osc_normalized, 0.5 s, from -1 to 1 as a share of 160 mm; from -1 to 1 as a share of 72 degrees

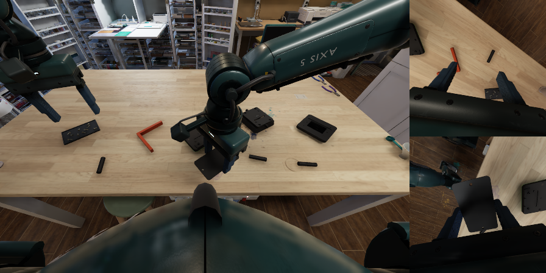R 314 -31 953, 0 1 -100, 79 61 0, 61. L 390 320 1041, 0 0 -100, -34 94 0, 77. Base. Head 0 48. Camera 108 0 1266, 67 0 -74, 0 -100 0

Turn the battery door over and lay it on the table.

[0.000, 0.000, 0.000, 0.000, 0.000, 0.000, 0.07, 0.000, 0.000, 0.000, 0.000, 0.000, 0.000, -0.40, 0.360, -0.332, -0.001, 0.000, 0.000]
